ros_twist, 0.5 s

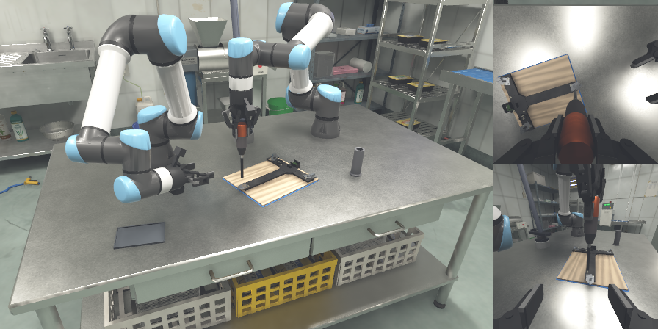R 464 -318 138, -49 85 -21, 87 50 0, 85. L 419 -159 238, 2 0 -100, 0 -100 0, 35. Camera 1451 -522 700, -82 31 -48, 35 94 0

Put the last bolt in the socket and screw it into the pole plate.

right_twist: {linear: {x: 0.000, y: 0.000, z: 0.000}, angular: {x: 0.00, y: 0.00, z: 0.00}}
right_gripper: {position: 0.085}
left_twist: {linear: {x: -0.002, y: 0.001, z: -0.022}, angular: {x: 0.00, y: 0.00, z: 0.00}}
left_gripper: {position: 0.000}
